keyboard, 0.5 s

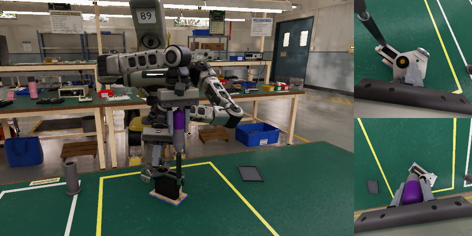R 3 222 649, 1 100 -1, -96 1 -28, 36. L -76 369 716, -10 80 -58, -98 0 17, 0. Base. Camera 1234, 0 28 96, 100 1 0

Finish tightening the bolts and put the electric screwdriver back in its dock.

R> d1 r30 x10
